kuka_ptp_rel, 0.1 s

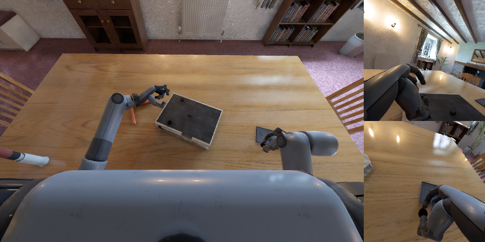R joints -39 18 13 139 22 -84 37, 285 -391 72, -17 32 -93, 74 -58 -33, 8, tips 18 28 107, 25 62 109, 6 44 71, -13 41 63. L joints -2 22 -8 111 85 -54 -6, 505 74 145, -11 -86 -50, -90 30 -32, 18, tips 17 -22 107, 26 -70 109, 6 -44 75, -13 -41 66. Torso joints 673. Base. Head 0 62. Camera 114 0 649, 47 0 -88, 0 -100 0

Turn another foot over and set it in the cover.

R: PTP_REL {A1 2.95, A2 -0.38, A3 -1.81, A4 -0.11, A5 0.29, A6 -3.88, A7 3.44}
R: GRIP(7.4)
L: PTP_REL {A1 -2.55, A2 -2.18, A3 2.89, A4 -0.63, A5 5.92, A6 -0.84, A7 -2.50}
L: GRIP(18.1)
